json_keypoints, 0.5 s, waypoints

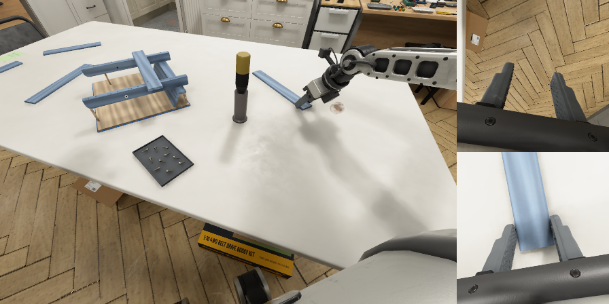R 552 -460 17, 50 9 -86, 18 -98 0, 43. L 370 314 180, 13 22 -97, -86 50 0, 47. Base. Head -20 49. Camera 113 -27 404, 62 -22 -76, -34 -94 0
{"right": {"points": [492.2, -470.7, 120.4, 546.4, -428.7, 17.0, 557.9, -490.9, 17.1]}, "left": {"points": [354.5, 287.9, 295.8, 340.6, 331.3, 179.8, 398.7, 297.5, 179.6]}, "base": [0.0, 0.0, 0.000], "head": [-0.348, 0.857]}

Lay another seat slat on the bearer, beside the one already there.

{"right": {"points": [403.0, -438.2, 120.5, 458.3, -401.9, 17.1, 467.4, -452.9, 17.0]}, "left": {"points": [354.8, 288.5, 296.6, 341.1, 331.0, 180.2, 399.1, 297.0, 180.4]}}
